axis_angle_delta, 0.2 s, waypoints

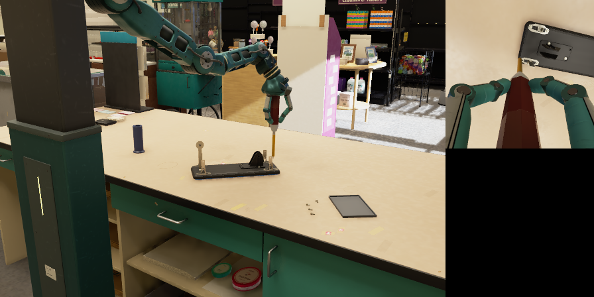R 658 -162 182, 1 3 -100, -48 88 2, 24, tips 0 -22 151, 18 11 151, -16 9 151. Base. Camera -717 -969 543, 76 58 -28, 60 -80 -1

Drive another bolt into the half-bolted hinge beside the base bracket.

position: -0.3 1.2 -0.6; rotation: -0.98 -0.20 0.00 0.7; gripper: 0.9; thumb: -0.1 2.6 -1.5; index: -1.9 -2.4 -1.5; middle: 1.7 -2.1 -1.3
base: 0.0 0.0 0.0
